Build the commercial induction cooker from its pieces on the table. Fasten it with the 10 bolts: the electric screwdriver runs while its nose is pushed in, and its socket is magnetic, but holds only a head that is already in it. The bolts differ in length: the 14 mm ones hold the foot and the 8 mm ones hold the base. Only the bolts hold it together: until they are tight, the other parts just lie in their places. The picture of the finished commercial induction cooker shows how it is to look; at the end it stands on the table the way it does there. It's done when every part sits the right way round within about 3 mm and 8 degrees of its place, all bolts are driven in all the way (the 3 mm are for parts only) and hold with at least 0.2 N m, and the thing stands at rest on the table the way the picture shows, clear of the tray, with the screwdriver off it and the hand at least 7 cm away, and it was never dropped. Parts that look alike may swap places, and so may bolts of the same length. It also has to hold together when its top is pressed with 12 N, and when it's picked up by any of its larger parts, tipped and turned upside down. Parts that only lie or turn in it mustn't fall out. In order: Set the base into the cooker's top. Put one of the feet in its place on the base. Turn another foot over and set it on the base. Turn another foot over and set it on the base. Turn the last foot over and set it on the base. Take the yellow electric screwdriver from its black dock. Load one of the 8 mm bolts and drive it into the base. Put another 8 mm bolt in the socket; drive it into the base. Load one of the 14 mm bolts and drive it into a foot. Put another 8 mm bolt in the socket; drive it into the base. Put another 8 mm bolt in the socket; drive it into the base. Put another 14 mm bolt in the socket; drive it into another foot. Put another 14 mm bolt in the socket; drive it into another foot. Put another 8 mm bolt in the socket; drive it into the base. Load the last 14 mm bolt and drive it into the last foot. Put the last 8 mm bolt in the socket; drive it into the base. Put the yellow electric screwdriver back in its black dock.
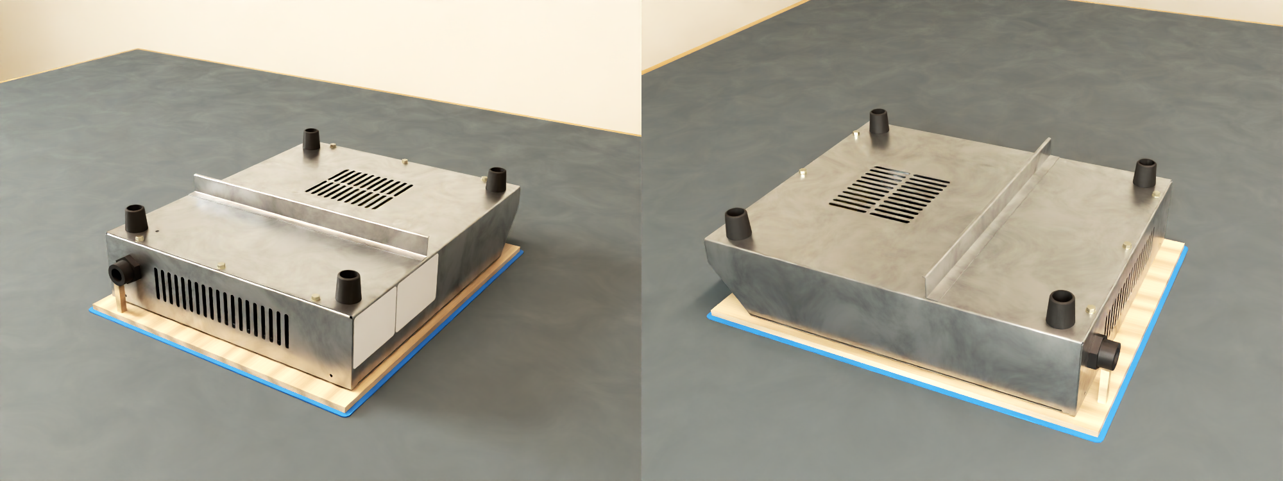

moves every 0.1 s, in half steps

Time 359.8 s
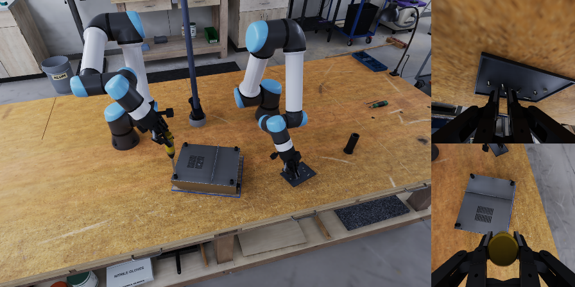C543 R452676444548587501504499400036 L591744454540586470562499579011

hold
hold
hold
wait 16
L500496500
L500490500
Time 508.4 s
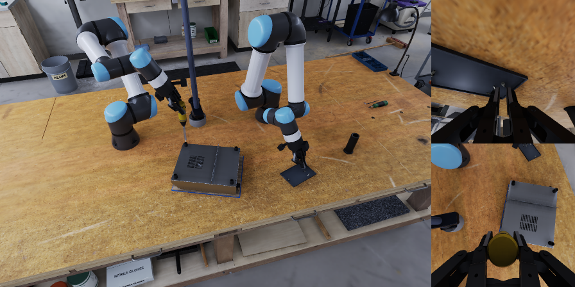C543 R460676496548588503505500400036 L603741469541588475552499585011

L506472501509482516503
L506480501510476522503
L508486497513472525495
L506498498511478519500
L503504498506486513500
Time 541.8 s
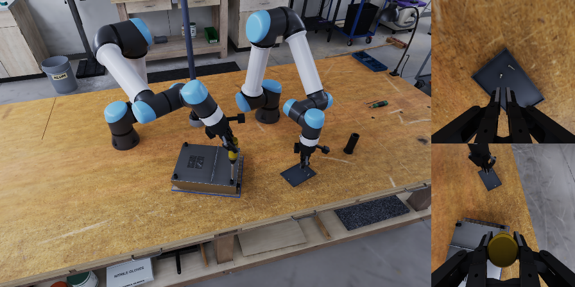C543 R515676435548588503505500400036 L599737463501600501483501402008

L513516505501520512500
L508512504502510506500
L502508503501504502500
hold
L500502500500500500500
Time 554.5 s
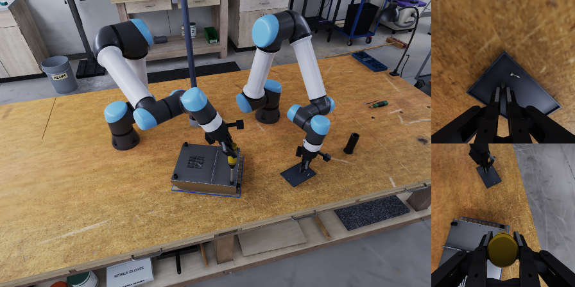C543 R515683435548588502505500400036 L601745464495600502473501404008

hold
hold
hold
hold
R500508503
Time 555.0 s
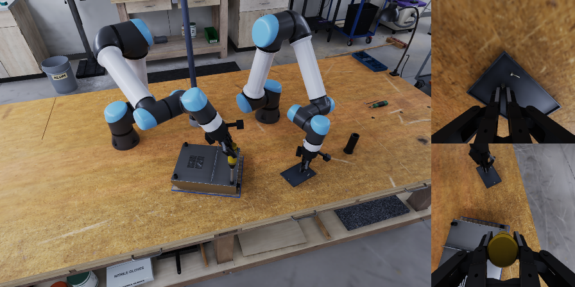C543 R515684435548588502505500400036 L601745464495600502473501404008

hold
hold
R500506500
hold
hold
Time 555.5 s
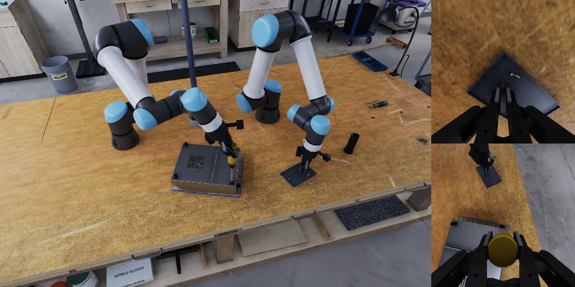C543 R515684435548588502505500400036 L601745464495600502473501404008

hold
hold
hold
R500508500
hold
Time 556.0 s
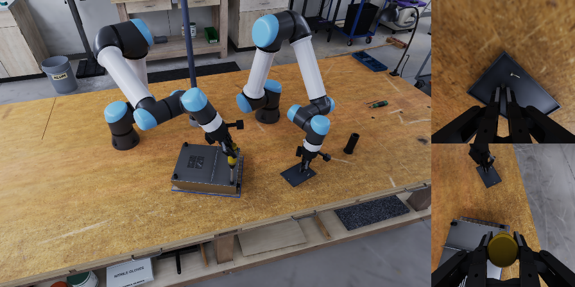C543 R515684435548588502505500400036 L601745464495600502473501404008

hold
hold
hold
hold
R498508501
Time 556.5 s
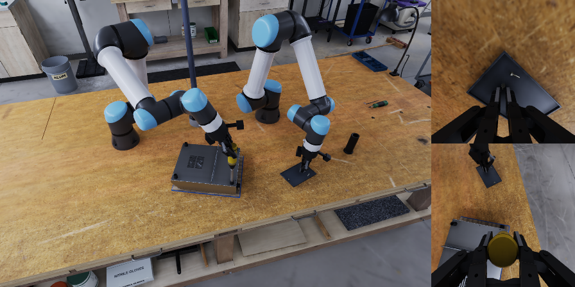C543 R515684435548588502505500400036 L601745464495600502473501404008

hold
hold
hold
hold
hold
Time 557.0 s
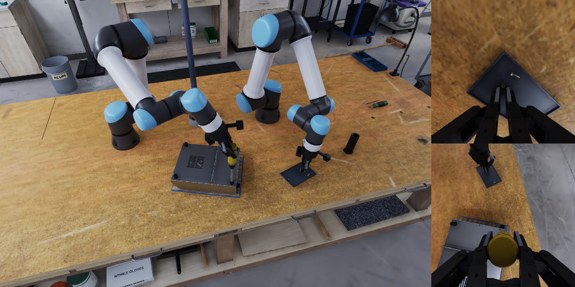C543 R514684435548587502505500400036 L601745464495600502473501404008

R500508500
hold
hold
hold
hold
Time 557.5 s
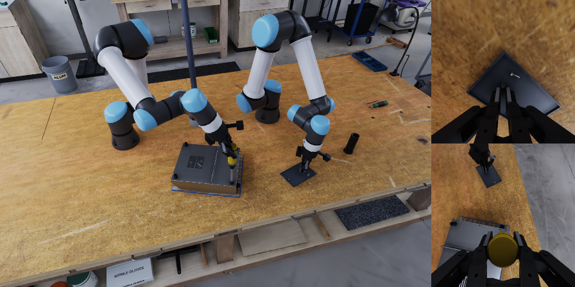C543 R514684435548588502505500400036 L601745464495600502473501404008

hold
hold
hold
R500508503
hold
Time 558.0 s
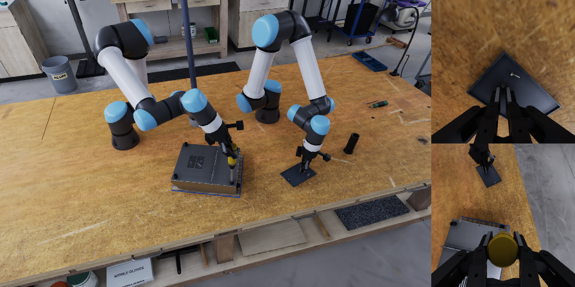C543 R514685435548588502505500400036 L601745464495600502473501404008

hold
R500506500
hold
R500508500
hold
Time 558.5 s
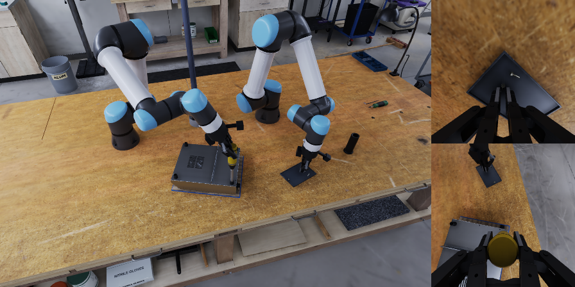C543 R515685435548588502505500400036 L601745464495600502473501404008

hold
hold
hold
hold
hold
R498508501
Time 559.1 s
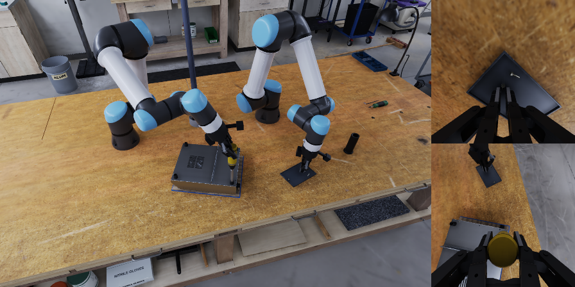C543 R515685435548588502505500400036 L601745464495600502473501404008

hold
hold
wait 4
L500502500500500500492
R500504500
R501502502
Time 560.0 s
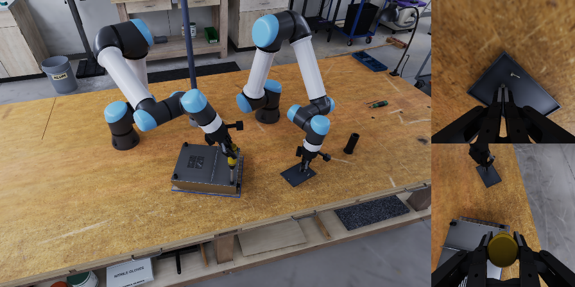C543 R514685435548587502505500400036 L601745464496600502473501404001

R500492503
R498484501
R498476501
R500472500 L500500500500500500508
R500478500
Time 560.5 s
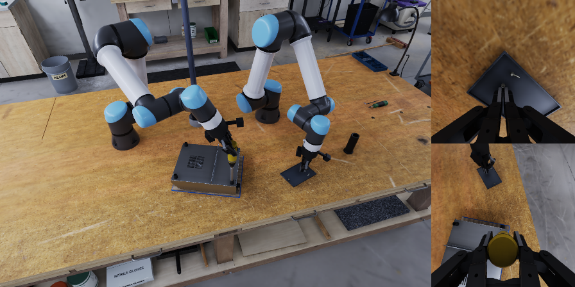C543 R514681436548588502505500400036 L601745464496600502473501404001

R500486500 L500498500
R500494500 L500496500
hold
hold
hold
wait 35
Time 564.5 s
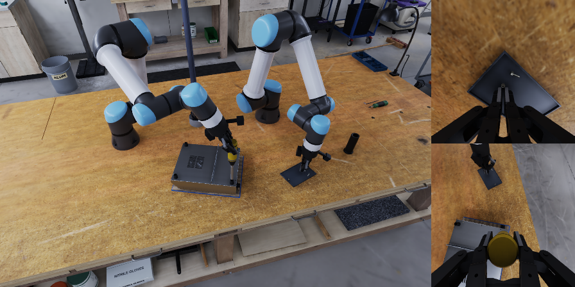C543 R515679436548588503505500400036 L601745465496600502473501404003

L500496500
L499486498500498500500
L498474497500494497500
L491458494499484491500
L484446491499476484500
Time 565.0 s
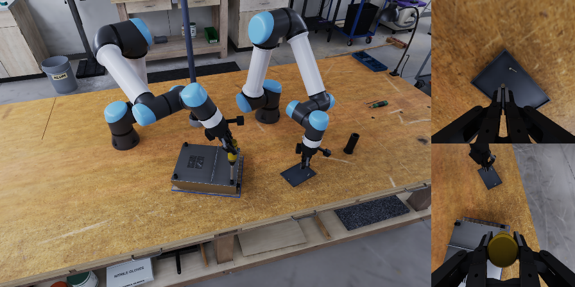C543 R515679436548588503505500400036 L599738464500600501481501402003

L478434489500466478500
L472430488500458476500
L471432486502456472500
L472438485504454471500
L472444485507454471500
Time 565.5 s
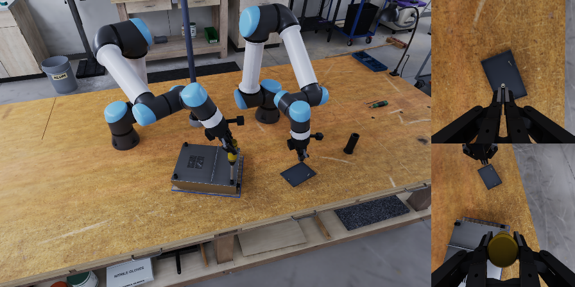C543 R515679436548588503505500400036 L592720460524597506521501402003

L471450486509454472500
L469454487513452474500
L469458487514452475500
R501498502 L470466489517454476500
R507496503 L470470489518454477500
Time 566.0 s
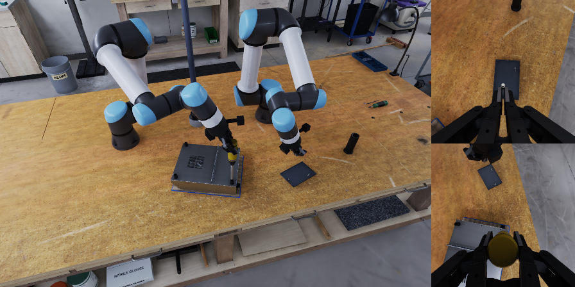C543 R515679436548588503505500400036 L584708457540586531561500421003

R519490509 L469474490522452480500
R533482516 L469478490525452483500
R553474524 L470484489526452484500
R567472529 L469490487527452486500
R576468535500500500500 L468494488530450487500
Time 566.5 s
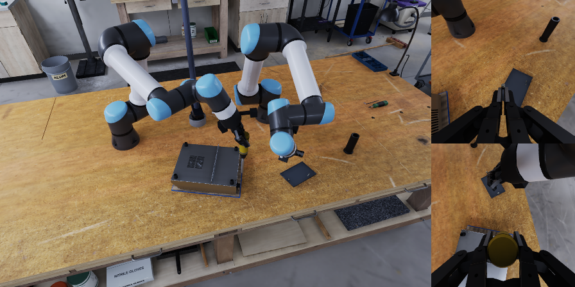C543 R528674442547588503505501400036 L575702453533570563589499454003

R577466537500500500500 L468498488532452490500
R570470534 L466504487533450494500
R557482526 L466508487532450497500
R539492517 L468512488530450498500
R521498510 L468518488532452500500
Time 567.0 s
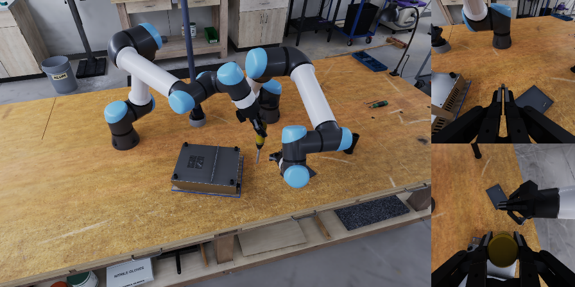C543 R544669448547588503505501400036 L566703450504549587600500496003

R508500504 L466522487532450504500
L465526485532450507500
R500498500 L468530486530450508500
R500498500501500502500 L467538484530450511500
L466542482528450515500
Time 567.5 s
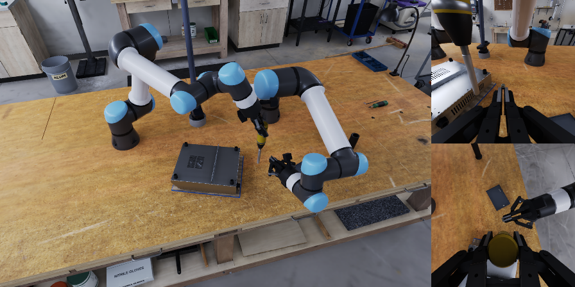C543 R544669449547588503505501400036 L556711447462523590592500539003

L466546482526450516500
L467548484523452516500
L468548488519456516500
L469536497514468512500
L472524505507478507500
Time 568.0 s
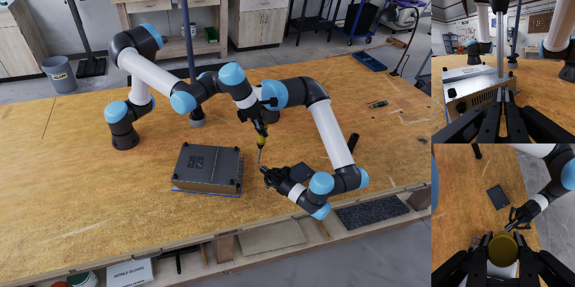C543 R544669449547588503505501400036 L547722445432500573573499568003

L478510510502486503500
L484504511
L493502507
L497500502
hold
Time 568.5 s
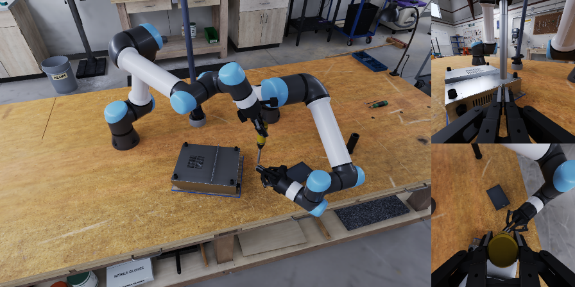C543 R544669449547588503505501400036 L544722447429500570570500571003

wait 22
R499500498
R499502498
R498506497
R497510495
R497510495
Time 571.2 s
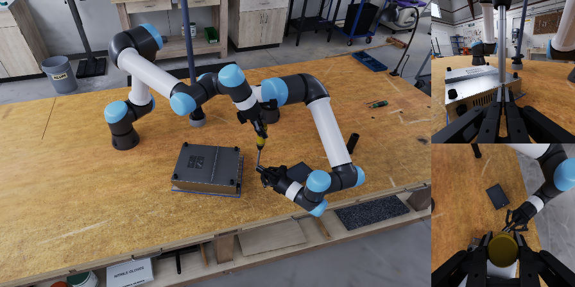C543 R544671448547588503505501400036 L544722447429500570570500571003

R499506498 L500498500
R500504500 L500500500
R498506501
hold
R498500501
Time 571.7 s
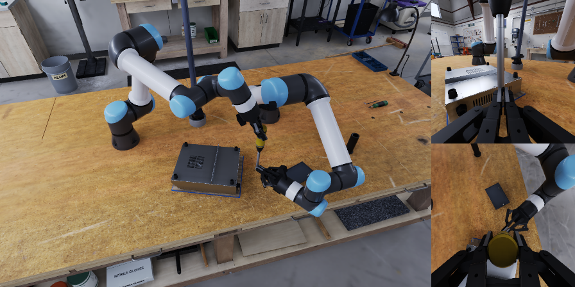C543 R543673448547588503505501400036 L544723447429500570570500571003

hold
R498502501
hold
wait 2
L500498500501500502497
hold
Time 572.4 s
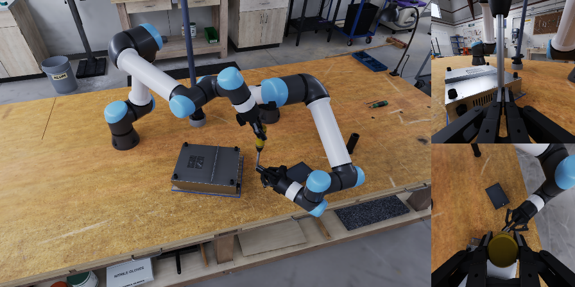C543 R543673448547588503505501400036 L544723447429499570570500571002

hold
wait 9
R501502502
R503500505
hold
R501504504 L500498500500500500500
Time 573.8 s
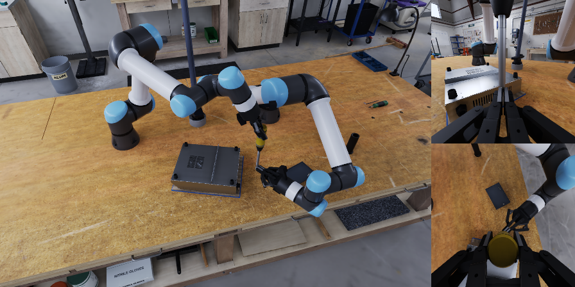C543 R544673449547588503505501400036 L544723447429499570570500571002

R498506501
R498508501
R500510500
hold
R502508499
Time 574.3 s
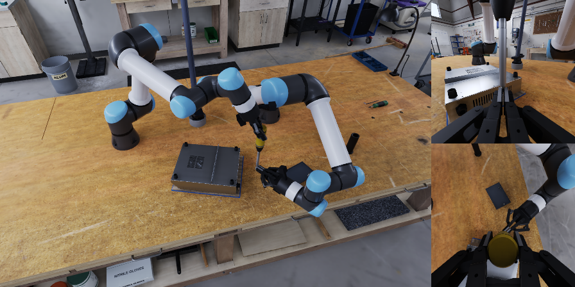C543 R544674449547588503505501400036 L544723447429500570570500571002

hold
R502504499
R500496500
R500496500
hold
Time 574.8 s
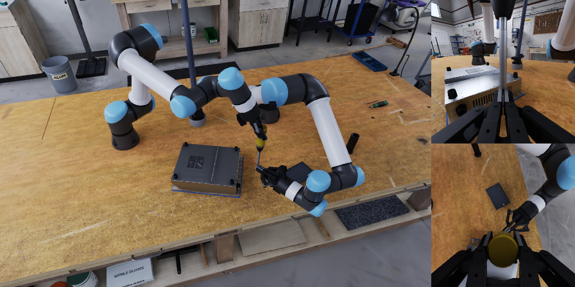C543 R544673449547588503505501400036 L544723447429500570570500571001

hold
hold
hold
hold
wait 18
L500500500500500500503
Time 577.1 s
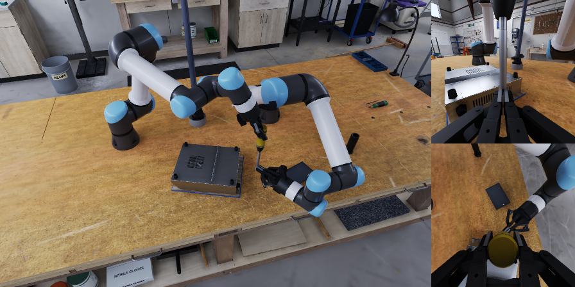C543 R544673449547588503505501400036 L544723447429500570570500571001

hold
hold
R500496500
L503500498
R497490500 L510502493500502500500
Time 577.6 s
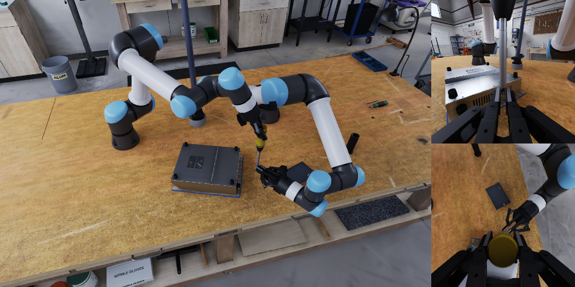C543 R544673449547588503505501400036 L545723447429500570570500571008

R494484499 L515504490499504498500
R484482494 L522506490495510496500
R469488487 L530508491493520493500
R451498478 L532508497488532489500
R434508473 L533506506482544488500
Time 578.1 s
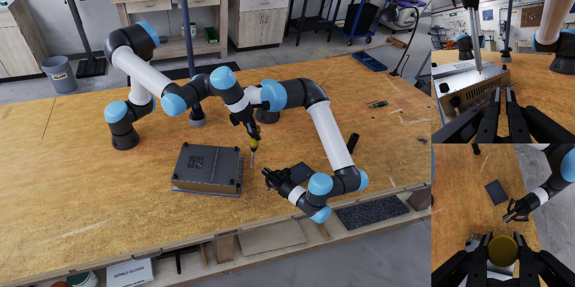C543 R535671445547588503505501400036 L552724445444510582583500556008

R427518468 L534506510479550488500
R429526469 L535508512478552489500
R444530476 L535508512474552491500
R460530484 L534508510473552492500
R477524492 L534508510472554495500
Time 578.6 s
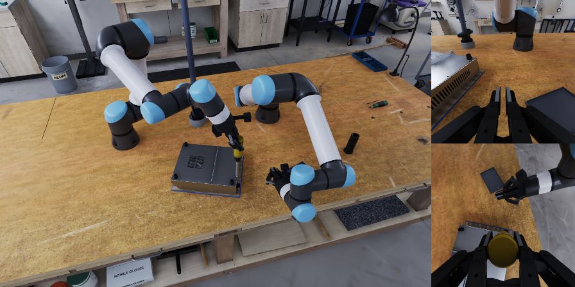C543 R520679439547588503505501400036 L562727448487533593599501513008

R492518496 L534506510473554497500
R499510498 L535506508473552499500
R500504500 L536506506471552501514
L535506508471554503500
R500500500 L535506508471554508500
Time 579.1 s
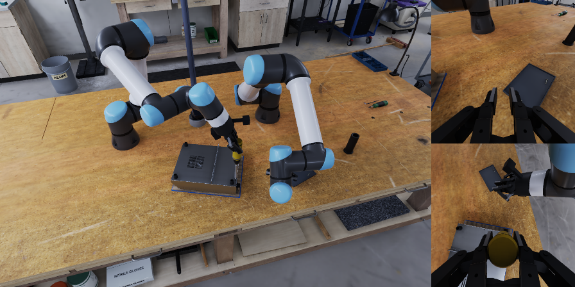C543 R520681439547588503505501400036 L571729450528555579594501466022

L535506508474554511500
L533506506474552511500
L532506507475554513500
L530506508477552516500
L530506508479552519500
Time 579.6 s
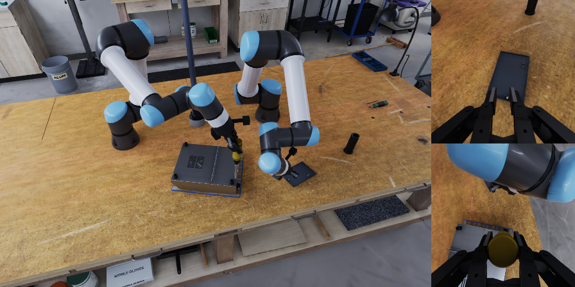C543 R520681439547588503505501400036 L580731451548574547568502427022

L532506507480552521500
L532504507482554523500
L530504508484554523500
L530506508487552524500
L530506508488552525500
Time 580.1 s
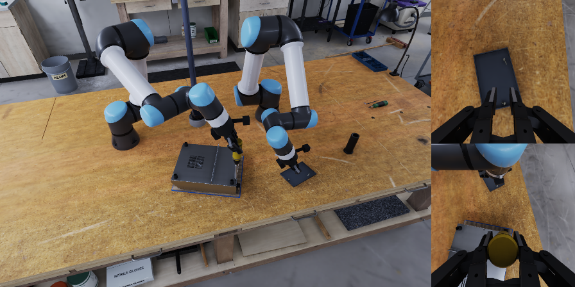C543 R520681439547588503505501400036 L589732453544588514526502403022

L528506509491552526500
L528506509497552527500
L528506509499550527500
L530506508499550527500
L528506509503550525500
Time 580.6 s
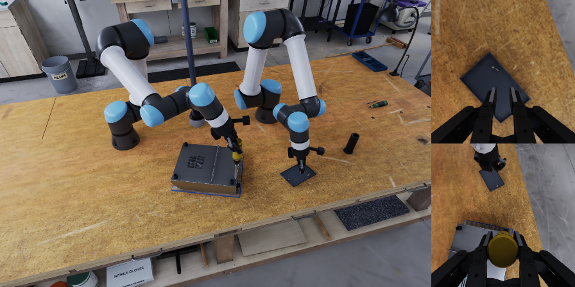C543 R520681439547588503505501400036 L597734455522597497478502402022

L528506512507550524500
L530504511510550525500
L530504511510550525500
L527508511510546522500
L523512508511538516500
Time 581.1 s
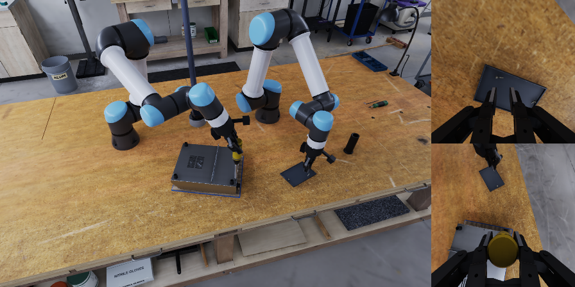C543 R520681439547588503505501400036 L604736458500600502437501422022

L515514504508526511500
L509514503506516508500
L504510502502508503500
L501506502
hold
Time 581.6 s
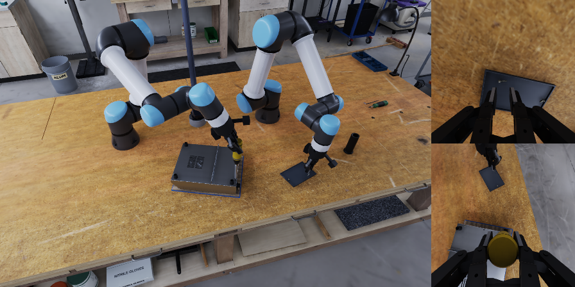C543 R520681439547588503505501400036 L606739459495600505429500429022

hold
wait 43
L500502500
hold
L500508500
L500512500
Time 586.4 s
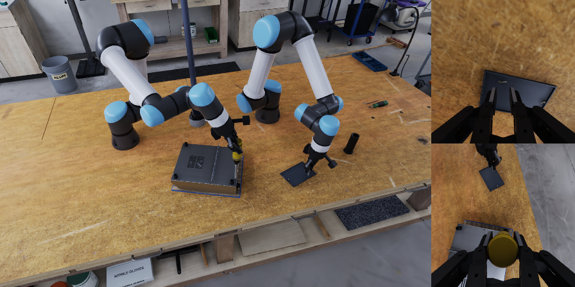C543 R520681439547588503505501400036 L606740459495600505429501429022

L498516501
L500514500
L500514500
L500512500
L500510500
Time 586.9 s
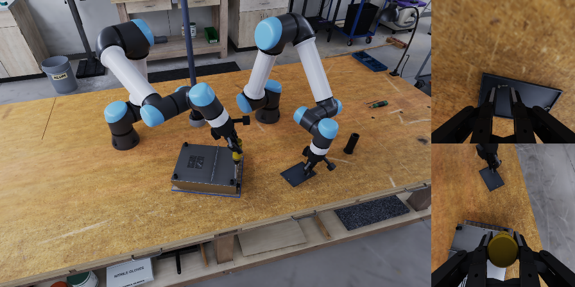C543 R520681439547588503505501400036 L606744459495600505429501429022

L500508500
L501508502
L500506500
L500504500
hold
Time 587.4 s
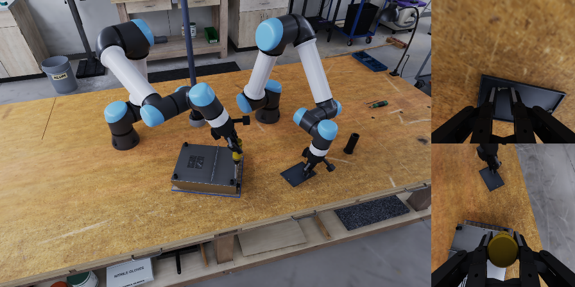C543 R520681439547588503505501400036 L606745459495600505429501429022

hold
hold
hold
L500500500502500499491
hold
hold
L500502500
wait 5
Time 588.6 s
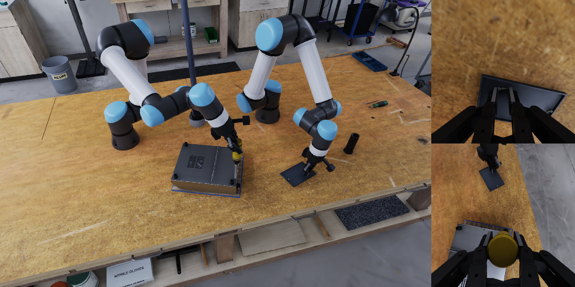C543 R520681439547588503505501400036 L606745459496600506429501429016

L500500500
hold
L500498503
L499498508
L498498511
L496500512
L497502509
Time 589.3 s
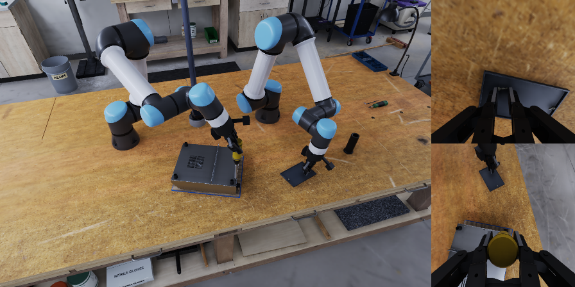C543 R520681439547588503505501400036 L605745461496600506429501429016

hold
L500502500
L500502500500500500515
L500500500500500500505
hold
